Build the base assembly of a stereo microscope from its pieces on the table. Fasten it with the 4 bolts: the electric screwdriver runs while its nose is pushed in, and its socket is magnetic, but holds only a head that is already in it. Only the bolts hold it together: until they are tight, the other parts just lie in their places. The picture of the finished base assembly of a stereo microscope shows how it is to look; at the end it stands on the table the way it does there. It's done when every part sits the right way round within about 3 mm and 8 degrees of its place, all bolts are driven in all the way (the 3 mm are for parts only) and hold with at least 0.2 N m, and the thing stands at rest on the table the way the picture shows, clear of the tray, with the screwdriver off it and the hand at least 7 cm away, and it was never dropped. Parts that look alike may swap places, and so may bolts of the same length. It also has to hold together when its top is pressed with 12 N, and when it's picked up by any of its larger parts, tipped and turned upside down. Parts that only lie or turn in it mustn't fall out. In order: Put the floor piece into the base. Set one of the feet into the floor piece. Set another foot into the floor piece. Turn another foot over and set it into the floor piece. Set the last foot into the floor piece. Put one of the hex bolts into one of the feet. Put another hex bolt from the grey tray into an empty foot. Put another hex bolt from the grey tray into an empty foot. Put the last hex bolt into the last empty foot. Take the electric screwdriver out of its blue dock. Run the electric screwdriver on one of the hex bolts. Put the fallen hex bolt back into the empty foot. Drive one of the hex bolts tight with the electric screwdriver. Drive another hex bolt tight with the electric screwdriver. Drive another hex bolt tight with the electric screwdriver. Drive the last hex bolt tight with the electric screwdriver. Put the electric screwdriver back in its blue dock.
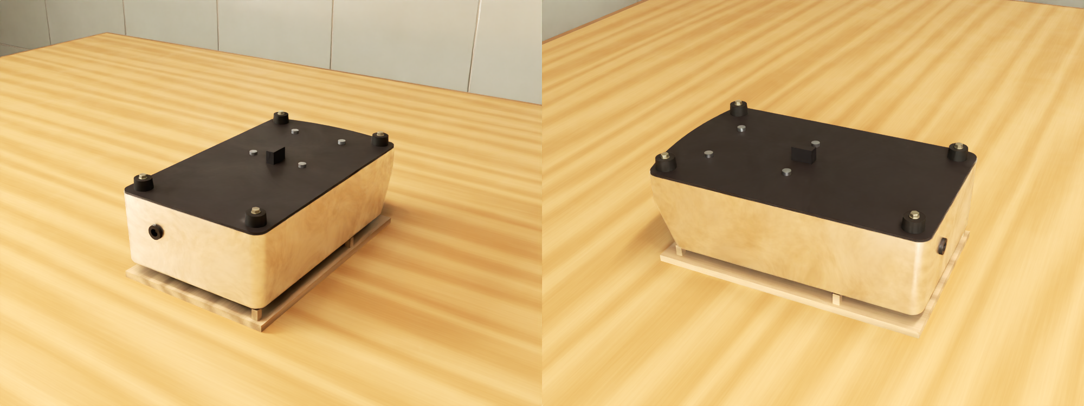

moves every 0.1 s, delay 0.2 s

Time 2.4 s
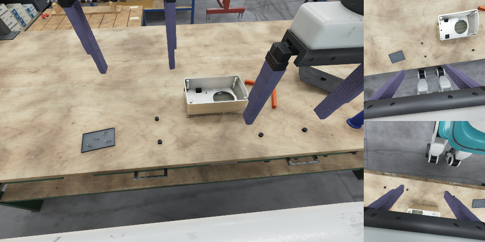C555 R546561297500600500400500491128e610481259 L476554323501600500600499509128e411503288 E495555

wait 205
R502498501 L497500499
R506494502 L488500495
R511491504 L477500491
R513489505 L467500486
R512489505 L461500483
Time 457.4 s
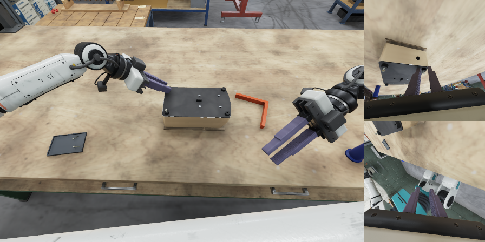C554 R557597293427550453568562461031e634536260 L488605364562571533452500588022e398554284 E495555

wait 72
L501501499
L498495497499500500500
L493487495498499500500e492490498
L485484492493494497500
L478488486487488494504
L473495483482484491500
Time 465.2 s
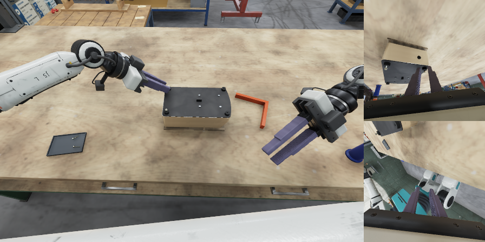C554 R557597293427550453568562461031e634536259 L487603363562571533452502588022e397552284 E495555

L471501481478481490500
L471506480476479490500
L471507480476479491500
L470507480476479491500
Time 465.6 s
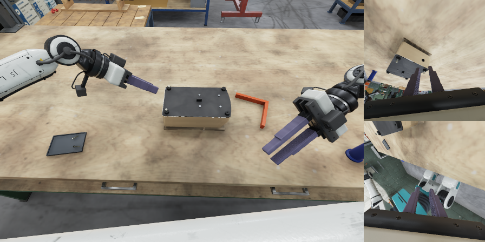C554 R557597293427550453568562461031e634536259 L476600356563572529435529570026e388550277 E495555

L470506480476479491500
L470507480476479492500
L471507479476479493500
L471506479476479493500
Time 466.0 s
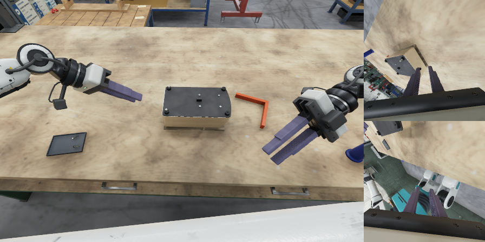C554 R557597293427550453568562461031e634536259 L462603348565572523425558530026e380550268 E495555

L470506480476479493500
L470507480475479493500
L470507481475478494500
L470506481475478495500
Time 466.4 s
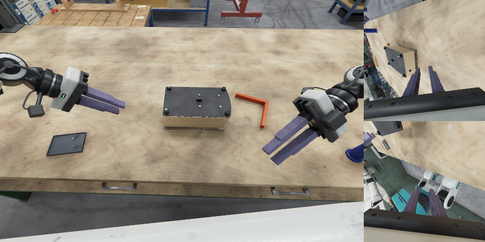C554 R557597293427550453568562461031e634536259 L449605339567572518430569482026e373548258 E495555

L471506480475479495500
L471506479475479495500
L470506479475479496500
L470506479475479496500
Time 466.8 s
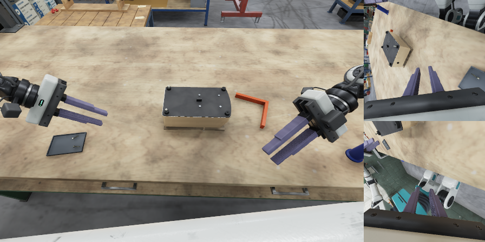C554 R557597293427550453568562461031e634536259 L436608331568572513450558436026e369546250 E495555

L470507480475479496500e496492489
L471508481476480497500
L472510483477481498500
L478515486481485499500
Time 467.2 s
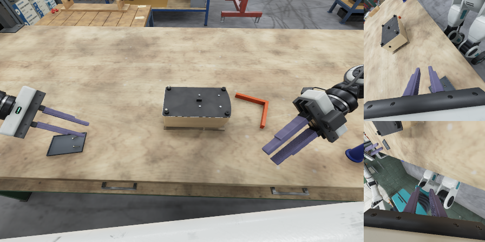C554 R557597293427550453568562461031e634536260 L422611321570571507479529407026e367543244 E495555

L485517491488490499500
L493516495494495500500
L498512498
L500507500
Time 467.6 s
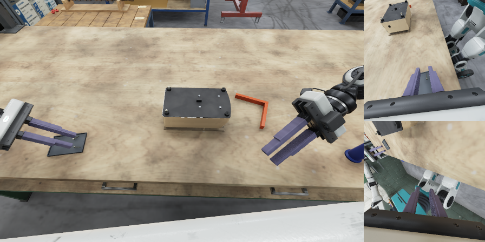C554 R557598293427550453568562461031e634536260 L412618316570571504503503400026e366544242 E495555

hold
L500501500
L500501500
hold
